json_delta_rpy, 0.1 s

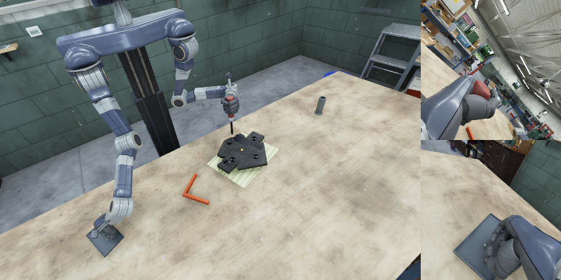R 450 -436 17, 16 -24 -96, -80 -60 2, 0, tips 18 36 106, 18 59 107, 7 43 74, -10 40 66, -21 39 59. L 337 227 302, 27 -96 9, -95 -28 -14, 0, tips 36 -64 102, 20 -35 72, 6 -34 72, -9 -29 68, -20 -28 67. Base. Camera 1006 -148 829, -67 30 -68, 50 86 -12

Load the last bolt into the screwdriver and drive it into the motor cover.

{"right": {"position": {"x": -0.3, "y": -0.6, "z": -5.4}, "rotation": {"roll": -0.1, "pitch": -0.1, "yaw": -0.8}}, "left": {"middle": {"middle_x": 0.1, "middle_y": 0.0, "middle_z": 1.0}}}
